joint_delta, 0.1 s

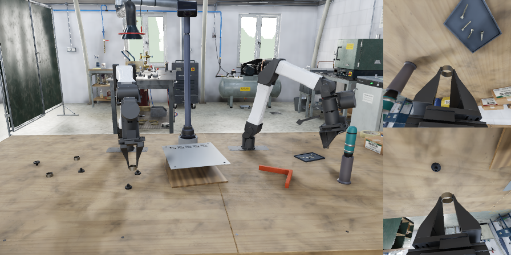R joints 12 25 79 54 90 1, 487 -207 97, 37 8 -93, -20 98 0, 25. L joints -52 13 97 54 89 -1, 278 579 89, 18 21 -96, -77 63 -1, 25. Camera 1451 -45 502, -96 4 -27, 4 100 0

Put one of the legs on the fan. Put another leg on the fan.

R555531428541499499498 L575480502516498502498
